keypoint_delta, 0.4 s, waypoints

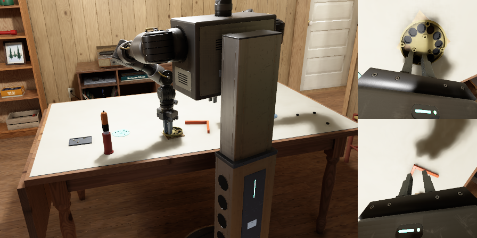R 167 604 1678, 0 100 0, 57 0 -82, 26. L -77 720 1540, 0 100 0, 73 0 -68, 21. Base. Camera 1509, -1 39 92, 100 3 0

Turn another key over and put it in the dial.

R549509508500499501499499501 L483462500500499500499499499 B500500500
